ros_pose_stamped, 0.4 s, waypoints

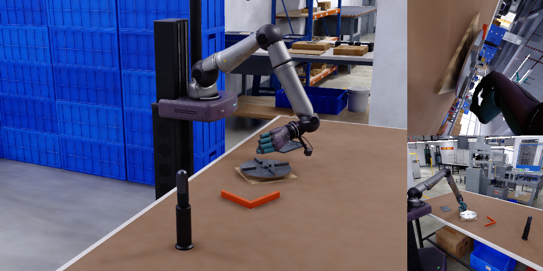R 382 -240 63, -90 -24 -35, 25 -97 3, 0, tips 17 40 106, 19 53 108, 7 44 71, -10 41 63, -21 39 57. Base. Camera 1054 -1987 682, -43 86 -29, 89 45 -1
pose: {position: {x: 0.3817, y: -0.2399, z: 0.0629}, orientation: {x: 0.817, y: 0.094, z: -0.562, w: 0.085}}
gripper: {position: 0.0000}
thumb: {thumb_x: 0.0174, thumb_y: 0.0399, thumb_z: 0.1062}
index: {index_x: 0.0190, index_y: 0.0528, index_z: 0.1079}
middle: {middle_x: 0.0066, middle_y: 0.0435, middle_z: 0.0706}
ring: {ring_x: -0.0097, ring_y: 0.0410, ring_z: 0.0630}
little: {little_x: -0.0213, little_y: 0.0392, little_z: 0.0570}
base: {forward: 0.0000, left: 0.0000, turn_left: 0.000}

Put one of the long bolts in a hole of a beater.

pose: {position: {x: 0.3814, y: -0.2402, z: 0.0547}, orientation: {x: 0.818, y: 0.095, z: -0.561, w: 0.085}}
thumb: {thumb_x: 0.0179, thumb_y: 0.0417, thumb_z: 0.1053}
index: {index_x: 0.0189, index_y: 0.0511, index_z: 0.1068}
middle: {middle_x: 0.0065, middle_y: 0.0434, middle_z: 0.0708}
ring: {ring_x: -0.0097, ring_y: 0.0405, ring_z: 0.0634}
little: {little_x: -0.0213, little_y: 0.0392, little_z: 0.0569}
base: {forward: 0.0001, left: -0.0001, turn_left: 0.000}
